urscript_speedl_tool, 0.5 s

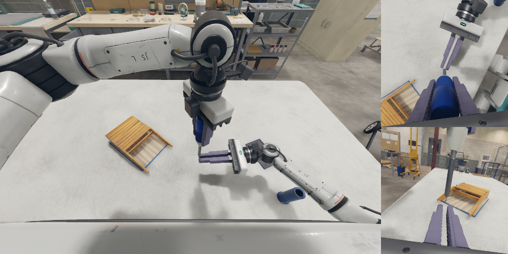R 45 491 221, -98 19 0, 1 0 100, 9. L 33 329 220, 0 100 0, 49 0 -87, 37. Base. Head 0 52. Camera 605, 0 79 62, 100 0 0

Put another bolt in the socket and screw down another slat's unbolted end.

speedl(in_tool([-0.017, 0.003, -0.104, -0.02, -0.19, 0.42]), a=5) # right
rq_move(236) # right
speedl(in_tool([-0.036, -0.082, -0.006, 0.00, 0.00, -0.24]), a=5) # left
rq_move(255) # left
set_base([0.000, 0.000, 0.000])
set_head([0.00, 0.00])
